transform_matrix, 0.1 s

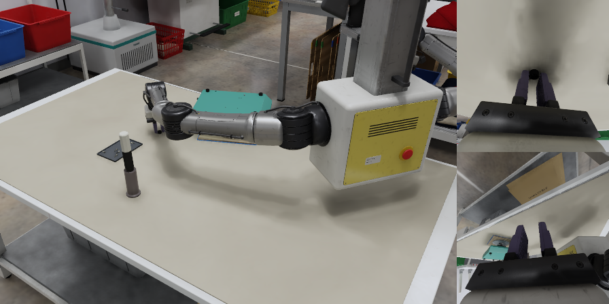R 352 -347 222, -11 33 -94, -95 -32 0, 23. L 633 530 19, 14 -1 -99, 4 100 0, 18. Base. Camera -953 759 899, 80 -27 -53, -32 -95 -1
right matrix: 0.303 -0.947 -0.110 0.352 -0.889 -0.322 0.325 -0.347 -0.343 -0.001 -0.939 0.222; gripper: 0.023
left matrix: -0.990 0.044 0.135 0.633 0.043 0.999 -0.009 0.530 -0.136 -0.003 -0.991 0.019; gripper: 0.018
base: 0.000 0.000 0.000

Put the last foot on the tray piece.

left matrix: -0.990 0.045 0.136 0.633 0.044 0.999 -0.009 0.530 -0.136 -0.003 -0.991 0.019; gripper: 0.015
